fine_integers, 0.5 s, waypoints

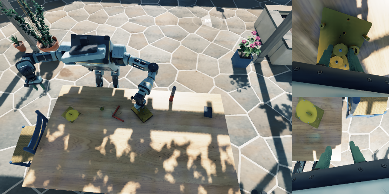R 439 -403 1037, 13 1 -99, 24 -97 3, 47. L 465 475 828, 0 5 -100, -74 67 3, 39. Base. Camera 1120 568 2187, -50 -3 -86, -7 100 0
43898,-40344,103742,31010,3858,2038,4683,46512,47528,82822,-12613,28558,711,3914,0,0,0

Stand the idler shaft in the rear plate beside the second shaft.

43924,-40333,103736,31010,3854,2029,4683,46515,47525,82722,-12615,28560,714,5414,4,-23,-1
